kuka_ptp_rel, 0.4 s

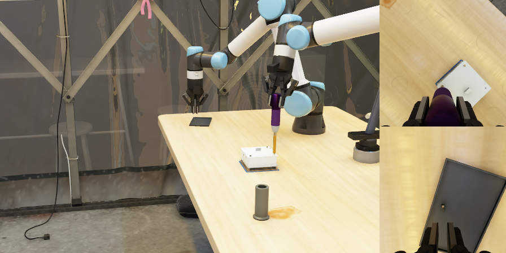R joints -41 18 113 130 90 -131, 544 -665 71, 0 0 -100, -100 1 0, 10. L joints 43 2 103 106 107 88, 382 34 259, 22 20 -95, 71 -70 1, 32. Camera 979 1712 656, -16 -95 -27, -99 17 -1

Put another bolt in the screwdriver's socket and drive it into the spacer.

L: PTP_REL {A1 0.08, A2 0.27, A3 0.98, A4 1.22, A5 0.00, A6 0.08}
L: GRIP(21.8)
